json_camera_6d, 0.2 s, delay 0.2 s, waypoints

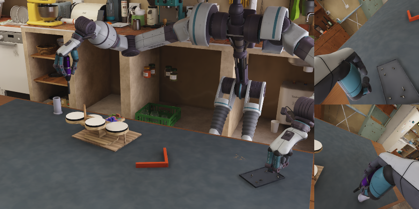R -457 -168 1875, -3 93 36, -82 18 -54, 25, tips 23 35 153, 33 79 154, 9 81 153. L 440 244 1342, -1 93 37, 78 -22 59, 0, tips 24 -44 134, 27 -72 136, 9 -54 93. Base. Camera 1547, 0 -93 -37
{"right": {"position": [-0.457, -0.168, 1.875], "rotation": [0.568, 0.310, -0.762, -0.822, 0.179, -0.540], "gripper": 0.025, "thumb": [0.023, 0.035, 0.153], "index": [0.033, 0.079, 0.154], "middle": [0.009, 0.081, 0.153]}, "left": {"position": [0.440, 0.244, 1.342], "rotation": [-0.627, -0.290, 0.723, 0.779, -0.225, 0.585], "gripper": 0.000, "thumb": [0.024, -0.044, 0.134], "index": [0.027, -0.072, 0.136], "middle": [0.009, -0.054, 0.093]}, "base": [0.000, 0.000, 0.000]}

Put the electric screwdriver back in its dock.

{"right": {"position": [-0.526, -0.181, 1.918], "rotation": [0.382, 0.360, -0.851, -0.923, 0.110, -0.368], "gripper": 0.011, "thumb": [0.024, 0.058, 0.146], "index": [0.032, 0.070, 0.152], "middle": [0.009, 0.067, 0.148]}, "left": {"position": [0.441, 0.244, 1.342], "rotation": [-0.618, -0.289, 0.731, 0.786, -0.218, 0.578], "gripper": 0.000, "thumb": [0.024, -0.044, 0.134], "index": [0.027, -0.072, 0.136], "middle": [0.008, -0.055, 0.092]}, "base": [0.001, 0.000, 0.000]}
